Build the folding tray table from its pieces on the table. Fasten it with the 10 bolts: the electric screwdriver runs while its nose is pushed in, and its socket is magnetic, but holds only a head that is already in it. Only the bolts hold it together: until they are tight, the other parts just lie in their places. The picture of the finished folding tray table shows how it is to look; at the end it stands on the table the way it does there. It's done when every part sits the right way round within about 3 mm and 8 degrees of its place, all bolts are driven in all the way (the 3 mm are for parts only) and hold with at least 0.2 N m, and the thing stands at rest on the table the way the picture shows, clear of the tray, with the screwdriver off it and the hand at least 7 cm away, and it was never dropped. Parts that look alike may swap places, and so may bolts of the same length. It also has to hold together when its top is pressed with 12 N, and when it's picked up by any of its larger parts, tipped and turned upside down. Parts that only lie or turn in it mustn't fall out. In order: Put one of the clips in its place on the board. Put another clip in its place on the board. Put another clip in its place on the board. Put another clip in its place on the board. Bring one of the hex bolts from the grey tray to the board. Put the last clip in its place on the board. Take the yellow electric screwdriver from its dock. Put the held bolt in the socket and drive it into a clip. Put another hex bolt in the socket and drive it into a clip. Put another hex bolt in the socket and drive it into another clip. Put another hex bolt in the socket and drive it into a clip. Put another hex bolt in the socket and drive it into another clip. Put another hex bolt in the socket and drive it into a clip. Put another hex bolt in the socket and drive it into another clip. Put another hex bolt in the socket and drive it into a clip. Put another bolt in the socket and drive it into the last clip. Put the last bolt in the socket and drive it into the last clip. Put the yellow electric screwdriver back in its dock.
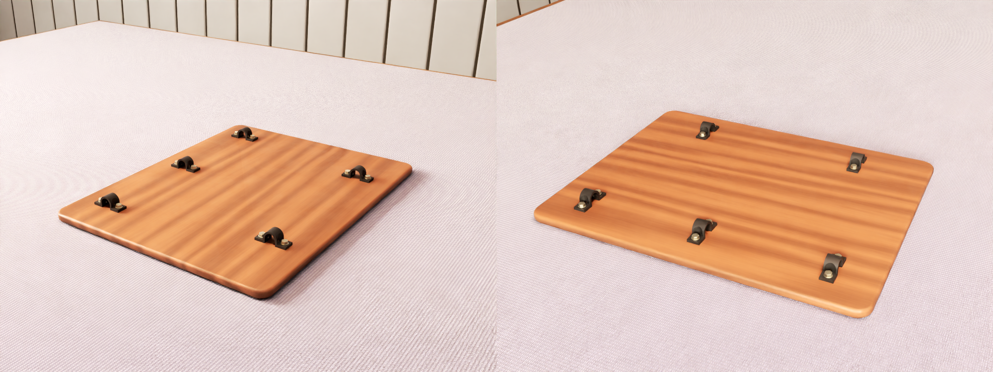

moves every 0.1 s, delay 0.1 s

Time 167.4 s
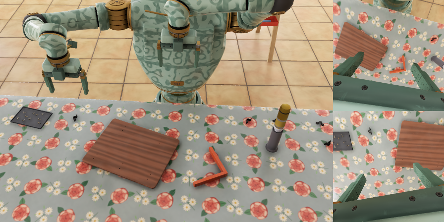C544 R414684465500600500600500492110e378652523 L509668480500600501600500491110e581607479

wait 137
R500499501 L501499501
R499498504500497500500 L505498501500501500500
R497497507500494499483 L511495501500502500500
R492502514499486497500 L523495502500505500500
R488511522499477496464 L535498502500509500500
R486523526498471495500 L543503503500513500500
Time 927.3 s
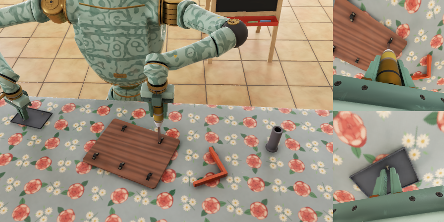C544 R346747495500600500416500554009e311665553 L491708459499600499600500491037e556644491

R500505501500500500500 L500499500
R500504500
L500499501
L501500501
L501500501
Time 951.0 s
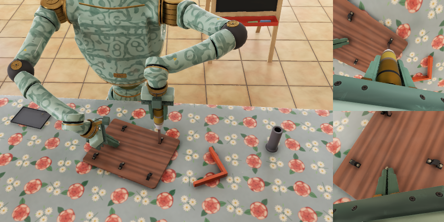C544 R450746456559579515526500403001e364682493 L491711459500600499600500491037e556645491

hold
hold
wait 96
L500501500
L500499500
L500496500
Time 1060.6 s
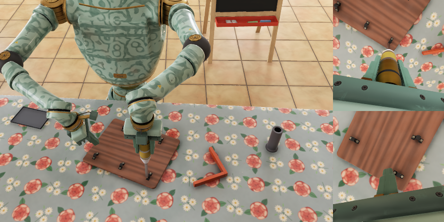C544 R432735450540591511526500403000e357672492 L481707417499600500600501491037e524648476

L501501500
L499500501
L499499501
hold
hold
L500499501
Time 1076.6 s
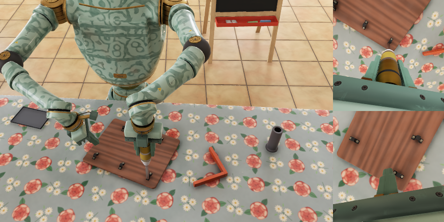C544 R432735450540591511526500403000e357672492 L481709417499600500600500491037e524650476

L500500501
L500500501
hold
hold
hold
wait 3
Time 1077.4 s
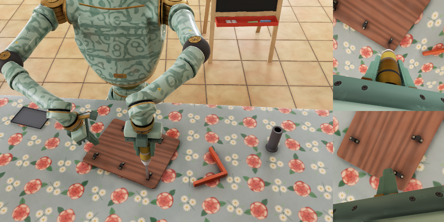C544 R432735450540591511526500403000e358672492 L481709417500600499600500491037e524650476

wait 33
L500499501
L500498501
hold
hold
hold
hold
L499499501
hold
hold
L500500501
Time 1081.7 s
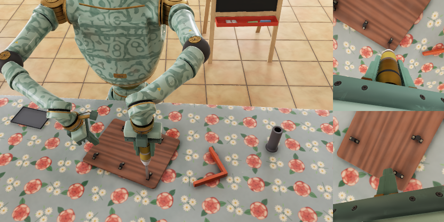C544 R432735450540591511526500403000e357672492 L481709417500600499600500491037e524650476

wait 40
L500499501
L500498501
L499498501e499496500
hold
hold
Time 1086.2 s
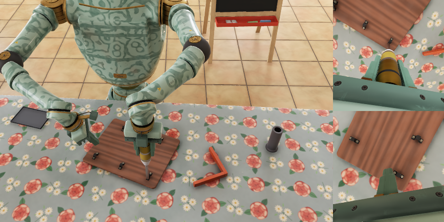C544 R432735450540591511526500403000e357672492 L481709417500600499600500491037e524649476

hold
L500499501
hold
hold
L500500501
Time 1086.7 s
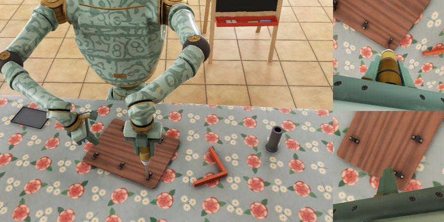C544 R432735450540591511526500403000e357672492 L481709417500600499600500491037e524649476

hold
hold
hold
hold
hold
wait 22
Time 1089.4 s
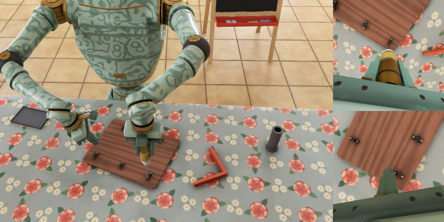C544 R432735450540591511526500403000e357672492 L481709417500600499600500491037e524649476

hold
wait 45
R503499499501500499500
R508498497501500497500 L500501501
R516499493502500493500 L500502501
R525503490503500489500 L500503501
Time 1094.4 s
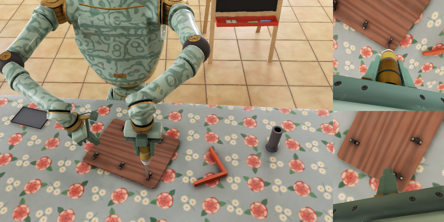C544 R433735449542590511526500403000e359672492 L481709417500600499600500491037e524649476

R529508489504500487500 L499504501
R526514491503501488500
R518517494502501492500
R509518497500500496500
R503516499 L500503501
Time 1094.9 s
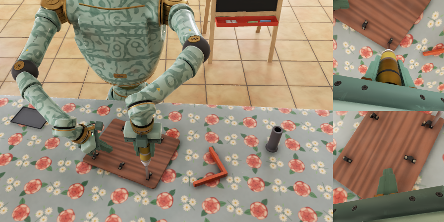C544 R446740444558579516526501403000e370682491 L481710417500600499600500491037e524649476

R500513500
R500509501
R500505500
R500503500
R500504500
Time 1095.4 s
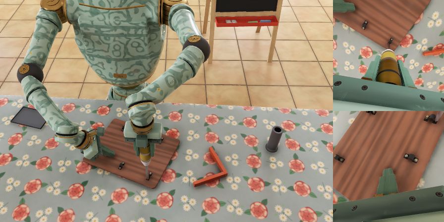C544 R447746444560579516526500403000e372685492 L481710417500600499600500491037e524649476

hold
hold
hold
hold
hold
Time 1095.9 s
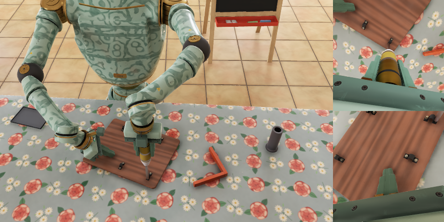C544 R447746444560579516526500403000e372685492 L481710417500600499600500491037e524649476

hold
hold
hold
L500501500
L500500500
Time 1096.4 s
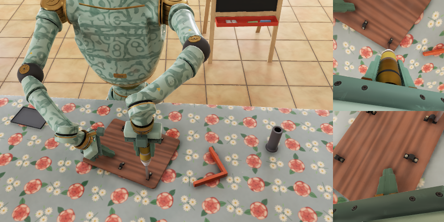C544 R447746444560579516526500403000e372685492 L481710417500600499600500491037e524649476

hold
hold
L499500501
hold
hold
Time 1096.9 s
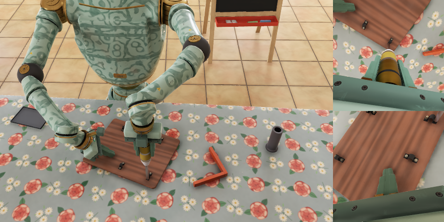C544 R447746444560579516526500403000e372685492 L481710417500600499600500491037e524649476

L500501500
hold
hold
hold
hold
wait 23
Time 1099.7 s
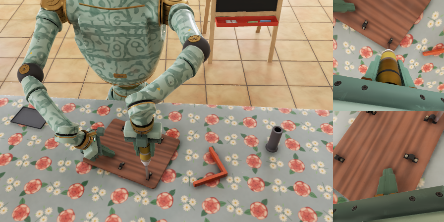C544 R447746444560579516526500403000e372685492 L481710417500600499600500491037e524649476

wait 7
L500502500
L500504500
hold
hold
L499502501
hold
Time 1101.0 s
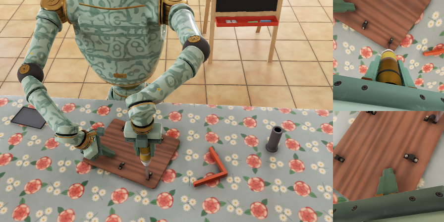C544 R447746444560579516526500403000e372685492 L481710417500600499600500491037e524650476

hold
L500503500
hold
hold
hold
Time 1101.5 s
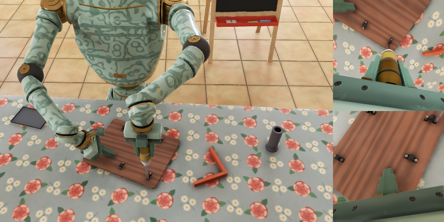C544 R447746444560579516526500403000e372685492 L481710417500600499600500491037e524650476

hold
hold
hold
hold
hold
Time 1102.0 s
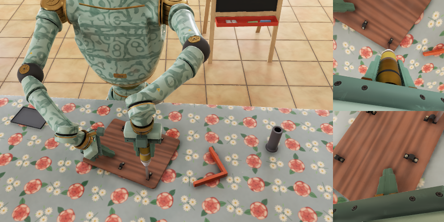C544 R447746444560579516526500403000e372685492 L481710417500600499600500491037e524650476

hold
hold
hold
hold
hold
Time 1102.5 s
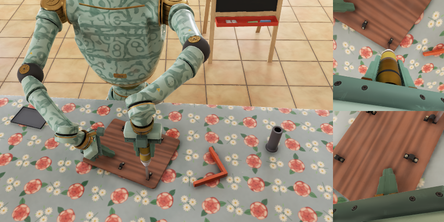C544 R447746444560579516526500403000e372685492 L481711417500600499600500491037e524650476

hold
hold
hold
hold
hold
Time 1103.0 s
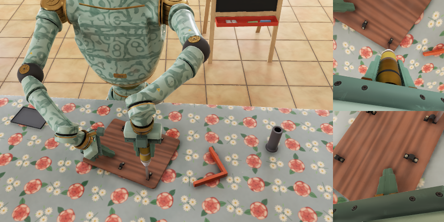C544 R447746444560579516526500403000e372685492 L481711417500600499600500491037e524650476

hold
hold
hold
hold
hold
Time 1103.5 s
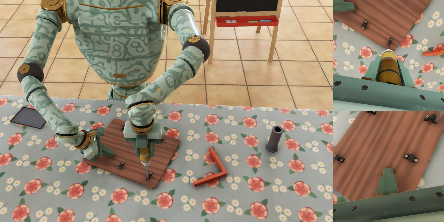C544 R447746444560579516526500403000e372685492 L481711417500600499600500491037e524650476

hold
hold
hold
hold
hold
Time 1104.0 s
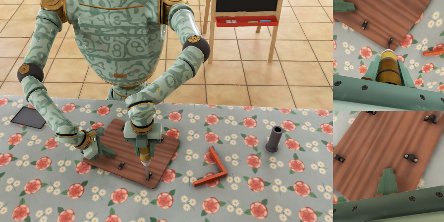C544 R447746444560579516526500403000e372685492 L481711417500600499600500491037e524650476

hold
hold
hold
hold
hold
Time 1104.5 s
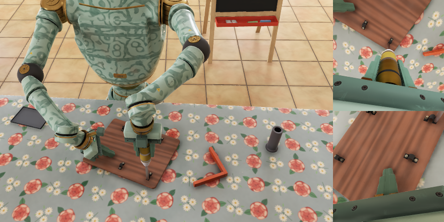C544 R447746444560579516526500403000e372685492 L481711417500600499600500491037e524650476

hold
hold
hold
hold
hold
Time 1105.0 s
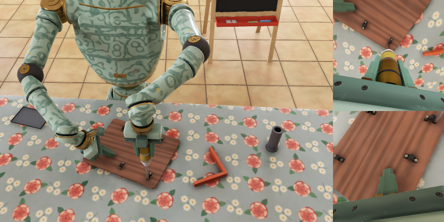C544 R447746444560579516526500403000e372685492 L481711417500600499600500491037e524650476

hold
hold
hold
hold
hold
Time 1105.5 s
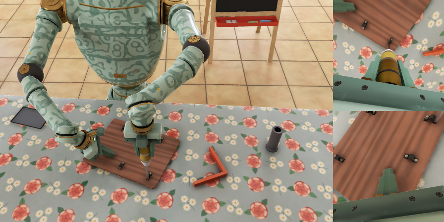C544 R447746444560579516526500403000e372685492 L481711417500600499600500491037e524650476

hold
hold
hold
hold
hold
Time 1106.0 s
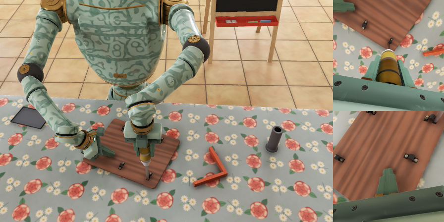C544 R447746444560579516526500403000e372685492 L481711417500600499600500491037e524650476

hold
hold
hold
hold
hold
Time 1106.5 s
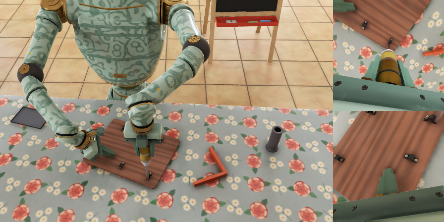C544 R447746444560579516526500403000e372685492 L481711417500600499600500491037e524650476

hold
hold
hold
hold
hold
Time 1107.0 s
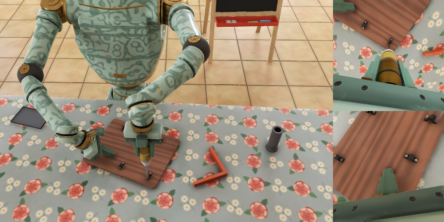C544 R447746444560579516526500403000e372685492 L481711417500600499600500491037e524650476

hold
hold
hold
hold
hold
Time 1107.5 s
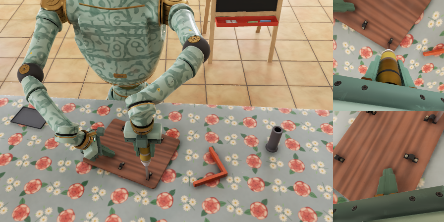C544 R447746444560579516526500403000e372685492 L481711417500600499600500491037e524650476

hold
hold
hold
hold
hold
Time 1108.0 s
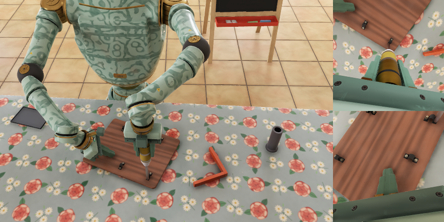C544 R447746444560579516526500403000e372685492 L481711417500600499600500491037e524650476

hold
hold
hold
hold
hold
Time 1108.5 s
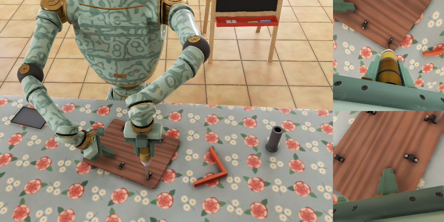C544 R447746444560579516526500403000e372685492 L481711417500600499600500491037e524650476

hold
hold
hold
hold
hold
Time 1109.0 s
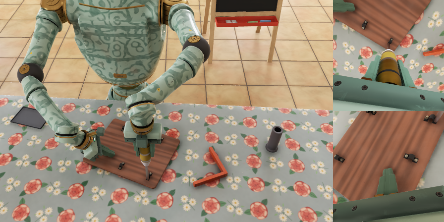C544 R447746444560579516526500403000e372685492 L481711417500600499600500491037e524650476

hold
hold
hold
hold
hold
